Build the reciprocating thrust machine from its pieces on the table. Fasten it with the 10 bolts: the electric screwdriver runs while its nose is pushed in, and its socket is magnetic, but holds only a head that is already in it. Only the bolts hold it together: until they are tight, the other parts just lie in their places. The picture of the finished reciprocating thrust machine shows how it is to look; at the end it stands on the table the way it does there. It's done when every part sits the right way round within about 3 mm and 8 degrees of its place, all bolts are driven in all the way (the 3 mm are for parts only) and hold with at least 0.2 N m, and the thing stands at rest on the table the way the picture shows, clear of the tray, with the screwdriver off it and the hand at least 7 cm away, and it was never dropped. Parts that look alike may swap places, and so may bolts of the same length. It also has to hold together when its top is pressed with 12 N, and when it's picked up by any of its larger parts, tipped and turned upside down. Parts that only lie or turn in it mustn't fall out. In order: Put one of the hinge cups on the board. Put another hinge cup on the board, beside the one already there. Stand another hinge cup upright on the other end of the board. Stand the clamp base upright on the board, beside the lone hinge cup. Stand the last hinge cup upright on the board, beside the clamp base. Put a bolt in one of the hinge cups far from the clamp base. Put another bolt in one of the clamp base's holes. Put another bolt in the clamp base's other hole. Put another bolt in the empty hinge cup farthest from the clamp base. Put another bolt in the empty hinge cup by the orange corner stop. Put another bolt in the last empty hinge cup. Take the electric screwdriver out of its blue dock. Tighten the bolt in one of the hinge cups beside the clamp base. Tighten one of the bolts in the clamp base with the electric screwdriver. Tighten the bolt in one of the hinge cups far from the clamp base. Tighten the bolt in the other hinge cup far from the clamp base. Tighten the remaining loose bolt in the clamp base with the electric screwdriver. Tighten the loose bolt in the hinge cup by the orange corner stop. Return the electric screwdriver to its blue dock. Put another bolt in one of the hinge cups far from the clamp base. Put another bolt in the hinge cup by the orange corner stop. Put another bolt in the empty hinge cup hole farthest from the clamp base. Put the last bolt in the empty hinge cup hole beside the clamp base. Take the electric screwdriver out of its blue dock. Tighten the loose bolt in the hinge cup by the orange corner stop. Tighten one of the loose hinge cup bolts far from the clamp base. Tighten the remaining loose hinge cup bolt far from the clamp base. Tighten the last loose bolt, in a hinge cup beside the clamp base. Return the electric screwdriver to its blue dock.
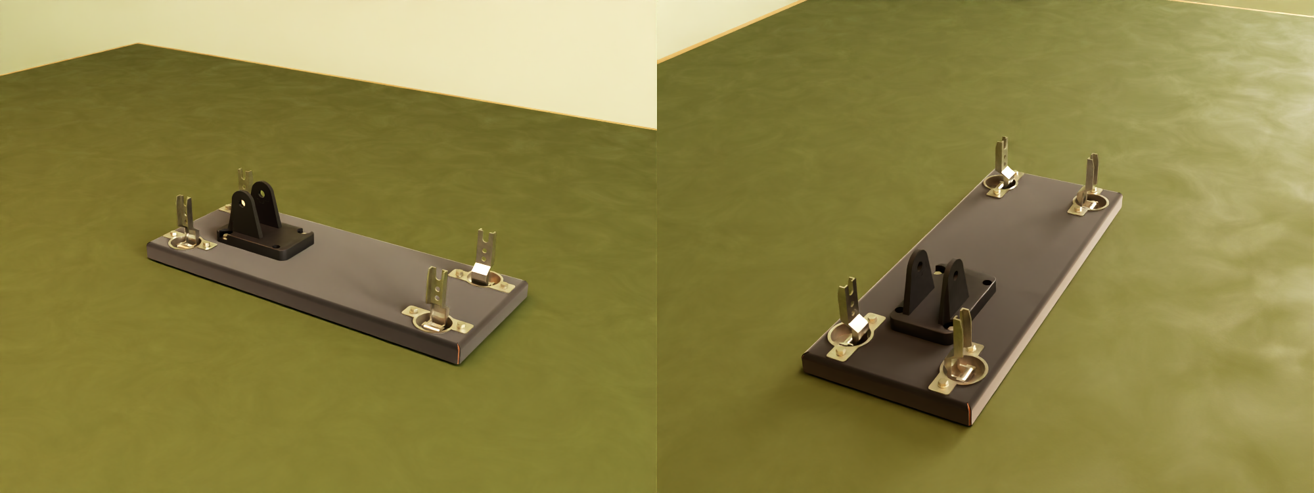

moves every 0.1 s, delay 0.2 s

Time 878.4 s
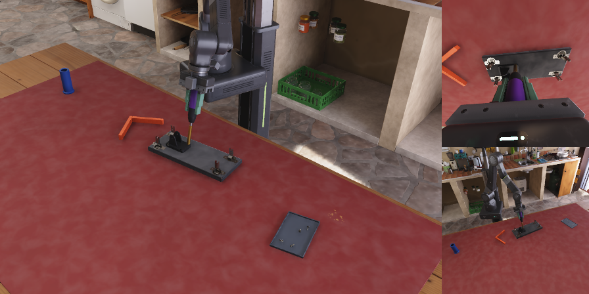C536 R479709588484596476582500443030e500582658

R499497498502500498500
R499496499501500499500
R499496500501500499500
R499496500
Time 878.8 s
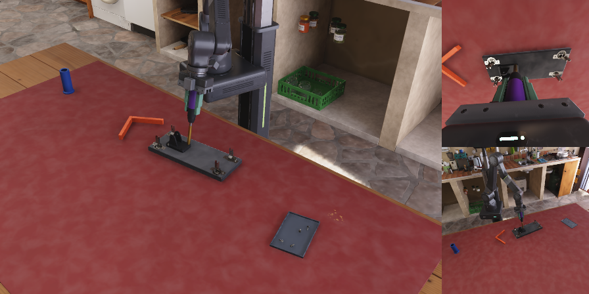C536 R479709587486597480582500443030e499582657

R500496501
R500495501
R500495501
hold
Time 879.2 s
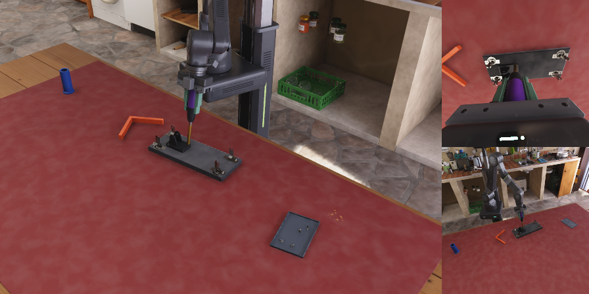C536 R479708587487597481582500443030e499582658

hold
hold
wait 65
R500497501
R501493502
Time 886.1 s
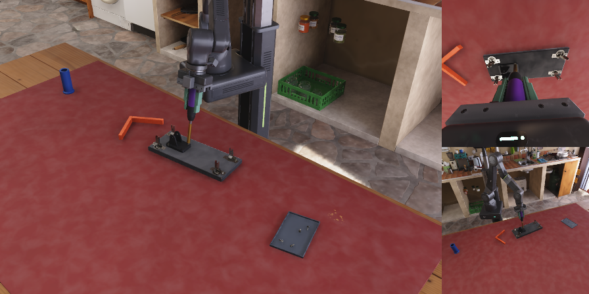C536 R479707587487597481582500443030e499582659

R502487503
R505480503
R510476499501500499500
R518479490502500498500
